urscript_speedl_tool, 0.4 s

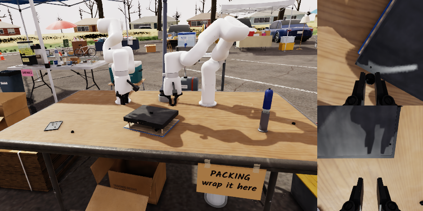R -219 374 1078, -1 100 0, -48 -1 -88, 22. L 66 398 1087, 1 100 0, -100 1 -8, 15. Camera 524, -2 36 93, 100 5 0

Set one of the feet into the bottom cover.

speedl(in_tool([0.000, 0.000, 0.000, 0.00, 0.00, 0.00]), a=5) # right
rq_move(192) # right
speedl(in_tool([-0.001, -0.001, 0.025, 0.00, 0.00, 0.00]), a=5) # left
rq_move(255) # left
